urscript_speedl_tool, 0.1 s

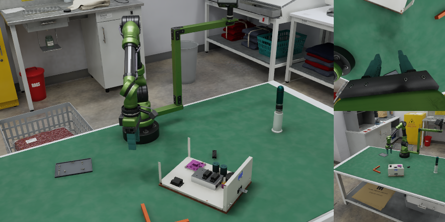R -156 761 1222, -1 100 0, -15 0 -99, 48. Camera 905, -2 46 89, 100 4 0

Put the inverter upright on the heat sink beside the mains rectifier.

speedl(in_tool([0.208, -0.075, -0.002, 0.00, 0.00, 0.00]), a=5)
rq_move(108)
